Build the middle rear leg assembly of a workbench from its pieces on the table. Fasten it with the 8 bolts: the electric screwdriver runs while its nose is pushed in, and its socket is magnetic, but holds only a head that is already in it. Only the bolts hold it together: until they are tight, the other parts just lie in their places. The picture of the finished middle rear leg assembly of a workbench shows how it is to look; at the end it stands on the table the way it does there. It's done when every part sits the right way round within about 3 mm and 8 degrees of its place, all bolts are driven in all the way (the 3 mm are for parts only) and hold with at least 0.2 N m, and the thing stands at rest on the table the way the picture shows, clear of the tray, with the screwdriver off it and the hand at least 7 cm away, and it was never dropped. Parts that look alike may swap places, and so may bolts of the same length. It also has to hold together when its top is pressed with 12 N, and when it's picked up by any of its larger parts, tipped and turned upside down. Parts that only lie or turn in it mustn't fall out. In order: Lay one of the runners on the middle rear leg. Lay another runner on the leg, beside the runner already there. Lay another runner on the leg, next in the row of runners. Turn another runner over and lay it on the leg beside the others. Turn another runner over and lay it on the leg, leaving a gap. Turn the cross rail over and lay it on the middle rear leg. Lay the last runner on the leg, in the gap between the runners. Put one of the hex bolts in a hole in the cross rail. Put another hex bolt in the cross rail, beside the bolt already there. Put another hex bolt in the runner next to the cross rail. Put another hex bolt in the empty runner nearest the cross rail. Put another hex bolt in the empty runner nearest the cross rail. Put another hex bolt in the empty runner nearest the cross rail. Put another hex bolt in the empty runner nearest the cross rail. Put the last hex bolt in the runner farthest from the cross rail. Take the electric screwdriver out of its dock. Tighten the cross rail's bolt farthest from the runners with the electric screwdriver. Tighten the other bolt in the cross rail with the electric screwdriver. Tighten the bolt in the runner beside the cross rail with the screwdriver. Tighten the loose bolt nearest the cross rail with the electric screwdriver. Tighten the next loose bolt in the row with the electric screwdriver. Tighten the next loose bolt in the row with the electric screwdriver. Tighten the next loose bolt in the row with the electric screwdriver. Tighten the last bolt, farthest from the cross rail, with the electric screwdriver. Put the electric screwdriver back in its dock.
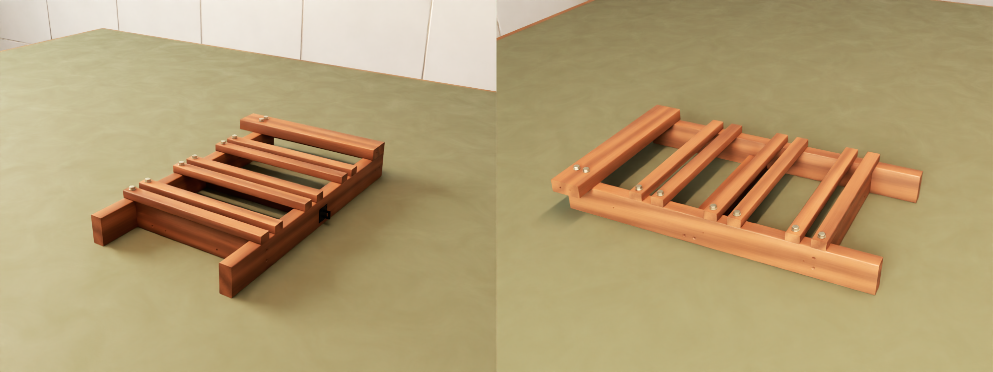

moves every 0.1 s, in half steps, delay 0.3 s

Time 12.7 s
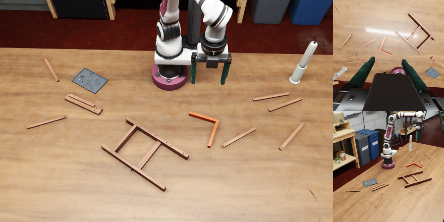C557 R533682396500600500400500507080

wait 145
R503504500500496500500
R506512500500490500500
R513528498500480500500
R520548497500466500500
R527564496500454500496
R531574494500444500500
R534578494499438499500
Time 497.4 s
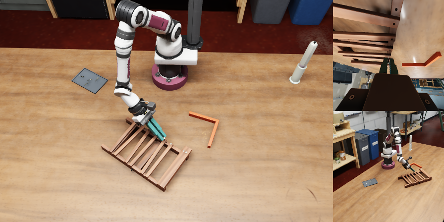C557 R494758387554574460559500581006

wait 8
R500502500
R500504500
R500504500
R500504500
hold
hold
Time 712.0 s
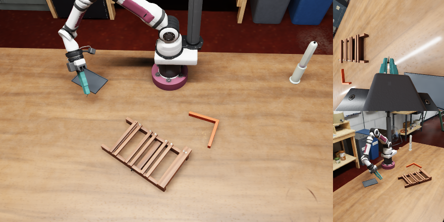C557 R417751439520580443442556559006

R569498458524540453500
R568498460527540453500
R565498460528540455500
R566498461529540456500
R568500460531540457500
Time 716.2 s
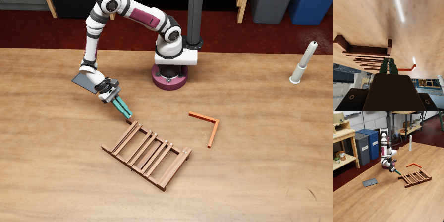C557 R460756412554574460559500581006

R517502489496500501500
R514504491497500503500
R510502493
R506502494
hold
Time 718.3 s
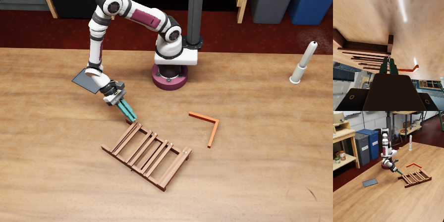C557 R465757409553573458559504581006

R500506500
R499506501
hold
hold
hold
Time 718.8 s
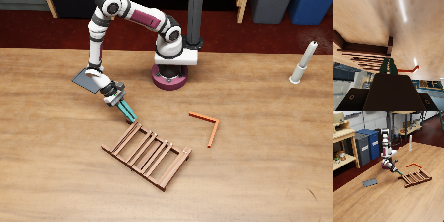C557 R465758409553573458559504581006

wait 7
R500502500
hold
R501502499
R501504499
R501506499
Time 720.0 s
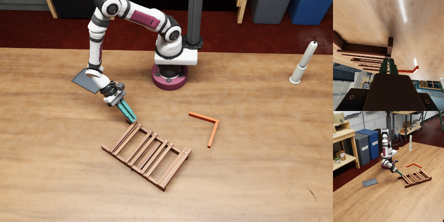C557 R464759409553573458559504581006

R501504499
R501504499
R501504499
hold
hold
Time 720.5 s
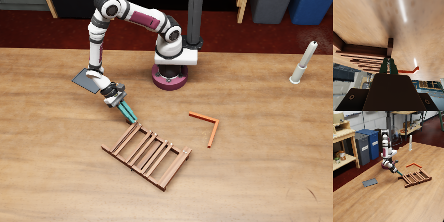C557 R465760409553573458559504581006

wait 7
R500500500500500500506
hold
hold
hold
hold
hold
hold
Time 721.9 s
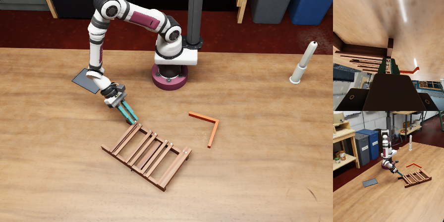C557 R465760408553573458559504581012

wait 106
R500496500
R501488499
R504478499501498501500
R507466501503496503500
R520460506503492506500
R541460510507484510500
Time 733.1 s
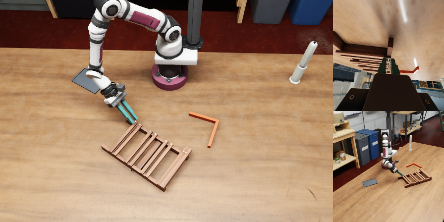C557 R465759408553573458559504581012

R562468514513474515538
R581480521517464520500
R591488525520458520500
R596492528523454517500
R598492529523454514500
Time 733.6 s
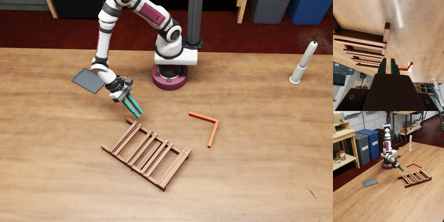C557 R473750410551580468549503587012

R599490530523454511500
R599488530521452507500
R601490529520450503500
R599490528514450500500
R599490530507450499500
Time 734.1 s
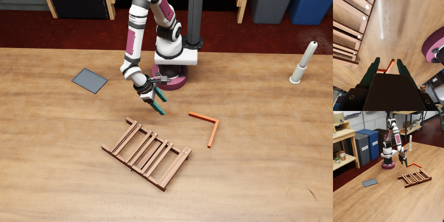C557 R499747417541591504511490599050

R598492535500448497500
R596492536493446496500
R595490537490446493500
R594488539490446493500
R595488540493446493500
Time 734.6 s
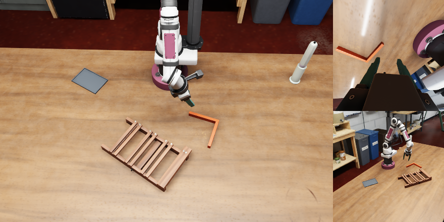C557 R526745426528591530466480592050

R595488540496446493500
R594488539496446493500
R592488540497446492500
R591490542500448492500
R588490545501448490500
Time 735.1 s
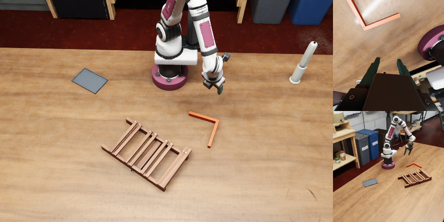C557 R551742437514593533425488565050

R589492546500448489500
R592492543496450487500
R592494540491452483500
R588494539486454480500
R585494536481456479500
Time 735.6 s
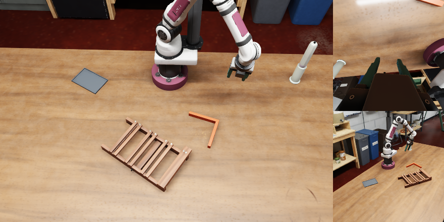C557 R574739448502594535403494522050

R584494535481458479500
R584494535480458480500
R584494538479456482500
R584494538477456483500
R582494536476456485500
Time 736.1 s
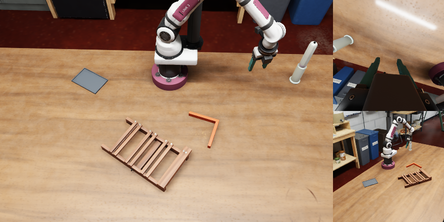C557 R597738459503598522402508480050

R582492533476454487500
R581490535476454490500
R578492535476458490500
R572496532477462492500
R557498525482470493500
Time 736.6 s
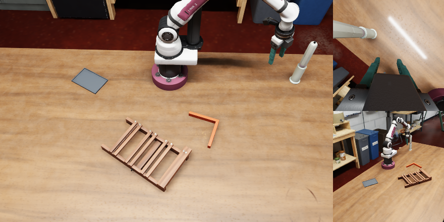C557 R618736469510599503420510441050

R538500518487480496500
R524500513493488499500
hold
R503500500499498499500
hold
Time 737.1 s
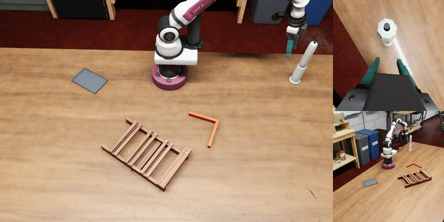C557 R634734476516598489442500418050

hold
hold
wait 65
R503500500
R506502497500502500500
R511504491501504499500
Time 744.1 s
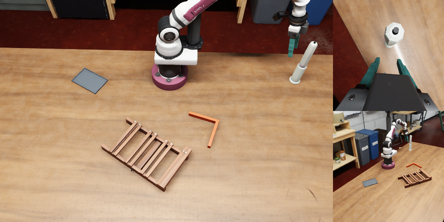C557 R635735477517598488444499417050

R520504486501506499500
R527506481500508500503
R531508477500508500500
R531506477500508500500
R528504483499506499495
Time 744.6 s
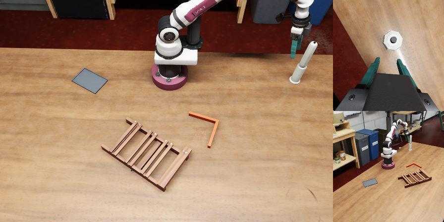C557 R638735475517598488441500419050

R524502484
R520500486
R517500489501500499500
R515500490
R511500491
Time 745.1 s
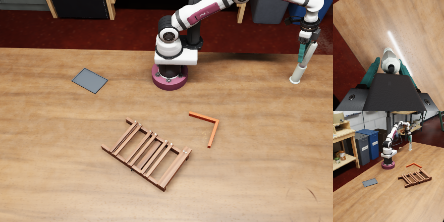C557 R645737470515598487437499422048

R508500494
hold
R501500499
R501500499500500500460
R501500499500500500460
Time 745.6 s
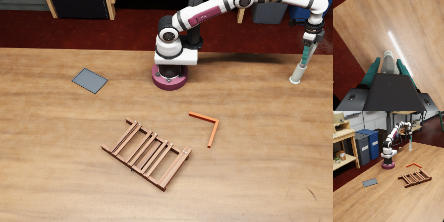C557 R648737468516598487437500422048

R500500500500500500460
R500500500500500500466
hold
hold
hold
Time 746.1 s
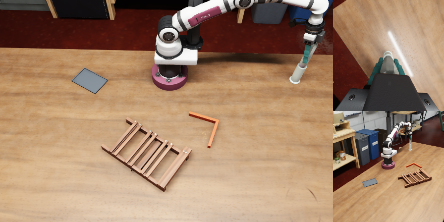C557 R648737467516598487437500422031

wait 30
R500496500
R500490500
R500476500
R500462500
R497446500499500499500
R496434501
R493426501499500496500
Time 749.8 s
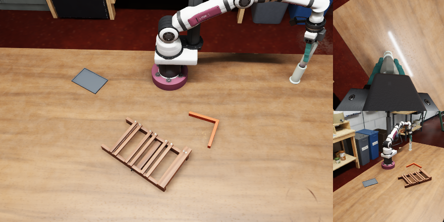C557 R648734467516598487437500422031

R490424501500500492500
R486422500500500492500
R483424497500502494500
R474436489501506496500
R463450475503508500500
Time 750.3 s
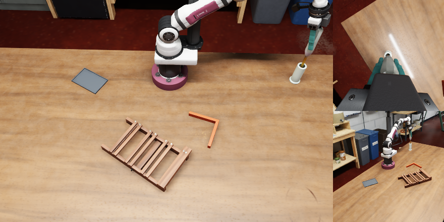C557 R647718467520597487437502422031

R446470458506512506500
R433488445509518511500
R423502438510520513500
R416508437509522514500
R415510436507522516500
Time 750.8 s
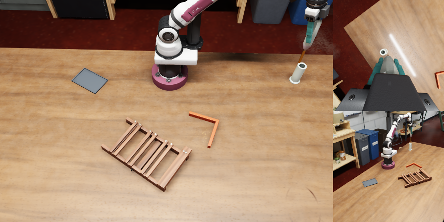C557 R637703461520597489432506427031

R413510434506520514500
R415508433504518513500
R416506434504516510500
R415508436501512507500
R413510437500508506500
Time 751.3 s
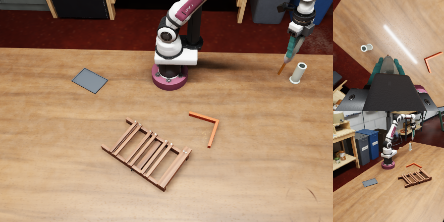C557 R615705444508599494419503441031

R413510437499506504500
R413508434
R415508436499504501500
R416510437499504501500
R415510436499504504500
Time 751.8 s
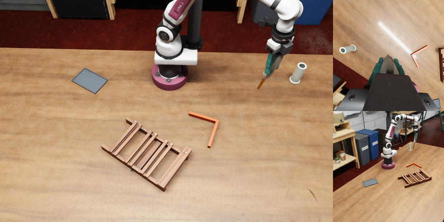C557 R592707426504600494414500448031

R416510434499504504500
R417508436499506501500
R420508438499506501500
R425508443496506501500
R427508448496506501500
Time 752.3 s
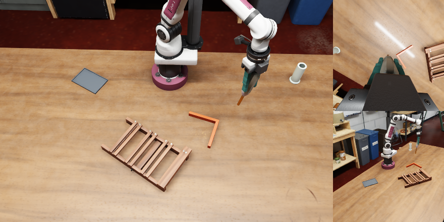C557 R570710409503600494413500451031

R432508450494508500500
R433508451494508500500
R435508452494508500500
R437508452493508499500
R437508452493508499500
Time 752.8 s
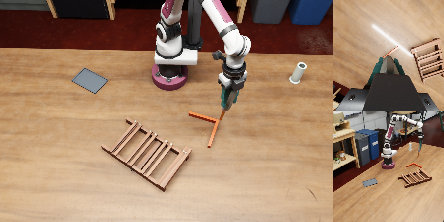C557 R551713395504600491410500457031

R436506454494508500500
R436506454494508500500
R435506455493508499500
R436508457494508497500
R439508457496508499500
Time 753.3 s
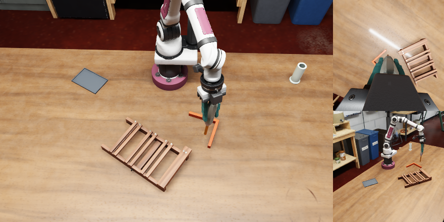C557 R535715383505599486407500463031

R450512462494506500500
R462518471494504500500
R476520482497504500500
R487520490
R496516496
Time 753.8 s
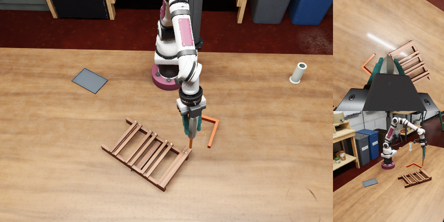C557 R520718372507598481405500469031

R499510499
hold
hold
hold
hold
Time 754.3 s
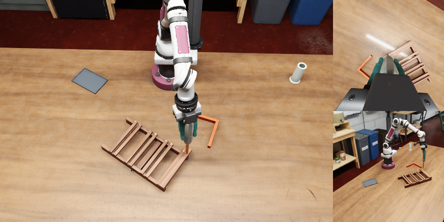C557 R517722370506598480405500470031

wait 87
R499500501
hold
R499502504
R501504507501500501500
R501506507
R500504506
hold
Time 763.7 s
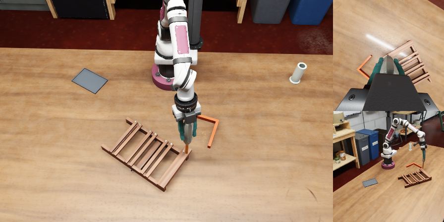C557 R517723371506598480405500470031

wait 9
R499500501
hold
R500498503
hold
hold
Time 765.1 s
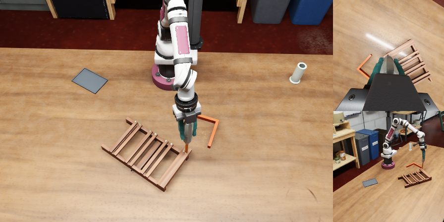C557 R517724372506598481405500470031

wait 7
R499498499
hold
hold
hold
hold
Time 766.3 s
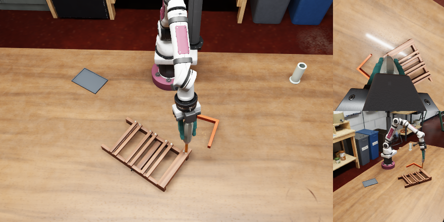C557 R517724372506598481405500470031

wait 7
R500500500
R500502500
R500502500
R500502500
R501504501
R501504501
R500502500
hold
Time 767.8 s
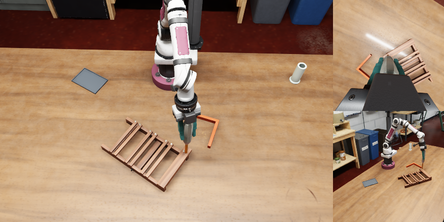C557 R517725372506598481405500470031

hold
R499502501
hold
hold
R500504500
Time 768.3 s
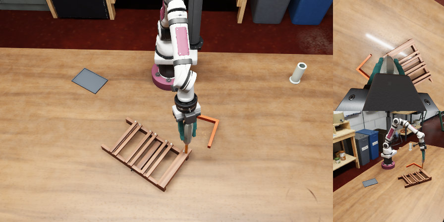C557 R517725372506598481405500470031

hold
R500504500
hold
hold
R500504500
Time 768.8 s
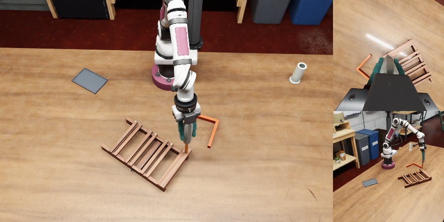C557 R517726372506598481405500470031

hold
R500506500
hold
hold
hold
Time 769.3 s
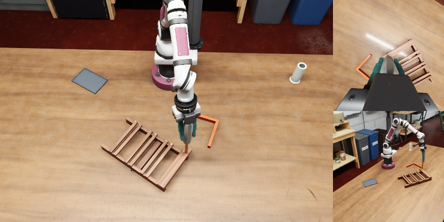C557 R517726372506598481405500470031

hold
R500506500
hold
hold
hold
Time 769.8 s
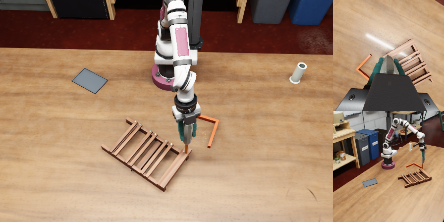C557 R517726372506598481405500470031

hold
hold
hold
hold
hold
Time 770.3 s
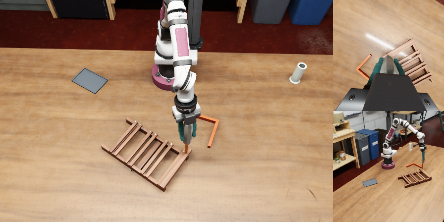C557 R517726372506598481405500470031

hold
hold
hold
hold
hold
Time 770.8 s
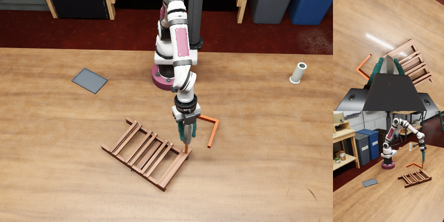C557 R517726372506598481405500470031

hold
hold
hold
hold
hold
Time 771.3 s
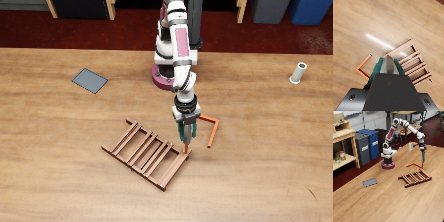C557 R517726372506598481405500470031

hold
hold
hold
hold
hold
